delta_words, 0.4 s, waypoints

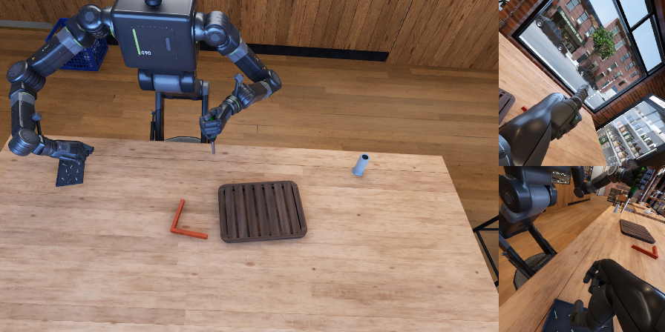R -591 1056 841, -4 92 39, 99 0 10, 21, tips 17 22 107, 17 72 108, 6 43 74, -10 40 66, -21 39 59. L -139 808 795, -97 0 -23, -23 0 97, 0, tips 66 -94 79, 22 -43 78, 5 -41 77, -12 -39 75, -29 -50 79. Base. Camera 1881, 4 79 61, 100 -6 0

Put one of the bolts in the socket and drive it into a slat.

R left 11 down 4 near 8 tipnear 2 cw 2 close 14t501511499i502489500m500500500r500500499l500500500 L right 0 tipaway 0t498499500i500499495m500499495r500499497l499500500 B500500500
